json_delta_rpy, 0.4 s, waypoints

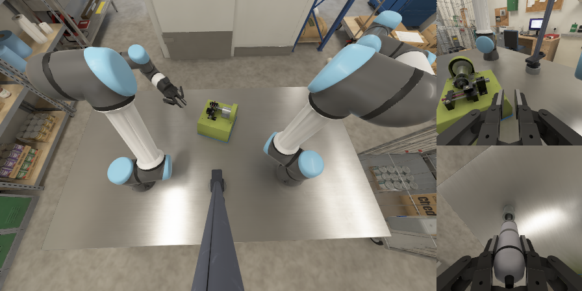R 506 -642 244, 0 1 -100, -86 50 1, 34. L 420 180 204, -69 -68 -23, -70 71 0, 17. Camera -102 -2 840, 39 -1 -92, -3 -100 0

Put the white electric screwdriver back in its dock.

{"right": {"position": {"x": 0.5, "y": 0.8, "z": -37.2}, "rotation": {"roll": -0.2, "pitch": -0.2, "yaw": 0.1}, "grip": 0.28}, "left": {"position": {"x": -0.1, "y": 0.1, "z": 0.0}, "rotation": {"roll": -0.1, "pitch": 0.1, "yaw": 0.0}}}
